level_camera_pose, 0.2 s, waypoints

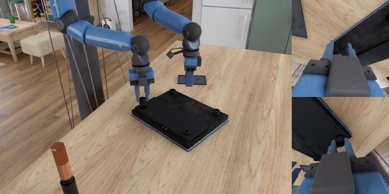R -33 544 884, 0 100 0, -99 0 -16, 28. L 172 536 997, 0 100 0, -9 0 -100, 42. Base. Camera 638, -2 52 85, 100 4 0
R492636471500600500401500484028 L543634499500600500491500400042 B500500500

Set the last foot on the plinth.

R492636472500600500401500483000
